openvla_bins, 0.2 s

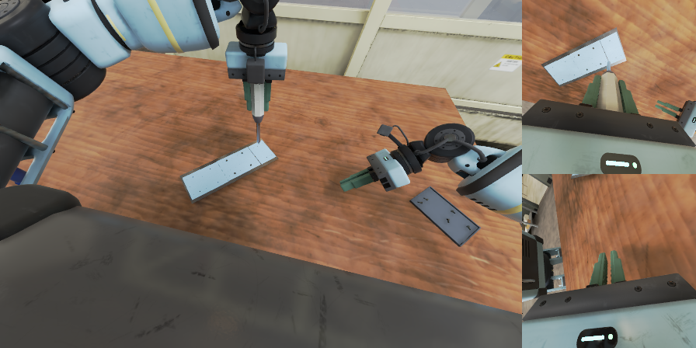R 229 29 468, -75 44 50, 29 -47 84, 8. L -7 -168 420, 0 53 85, 100 5 -3, 30. Base. Camera 1247, 0 -53 -85

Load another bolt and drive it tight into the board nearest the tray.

160 135 121 110 159 133 21 126 119 147 128 128 128 34 128 128 128
